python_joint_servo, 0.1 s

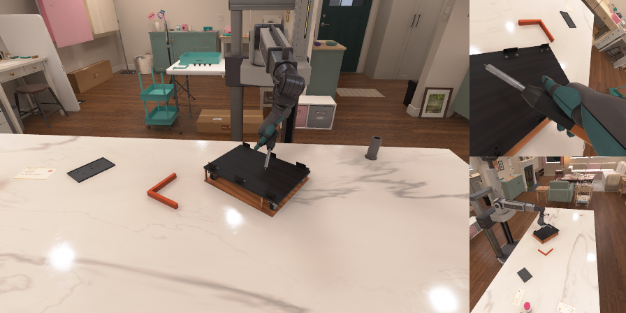R joints -7 82 101 -14 -91 108, 615 41 118, 0 36 -93, -19 -92 -35, 0, tips 65 96 79, 21 40 86, 5 32 79, -11 31 74, -28 37 71. Torso joints 685. Base. Camera 1441 -16 573, -85 -9 -52, -10 99 -1
arm.servo_j([-0.122, 1.435, 0.101, -0.248, -1.594, 1.878])
arm.gripper.move(0.000)
arm.move_thumb(0.065, 0.096, 0.079)
arm.move_index(0.021, 0.040, 0.086)
arm.move_middle(0.005, 0.032, 0.079)
arm.move_ring(-0.011, 0.031, 0.074)
arm.move_little(-0.028, 0.037, 0.071)
torso.move(0.685)
base.move(0.000, 0.000, 0.000)

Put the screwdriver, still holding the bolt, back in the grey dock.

arm.servo_j([-0.121, 1.437, 0.101, -0.249, -1.593, 1.878])
arm.move_thumb(0.064, 0.095, 0.080)
arm.move_index(0.021, 0.039, 0.079)
arm.move_middle(0.005, 0.032, 0.072)
arm.move_ring(-0.011, 0.031, 0.069)
arm.move_little(-0.028, 0.037, 0.069)
base.move(0.002, 0.020, 0.000)
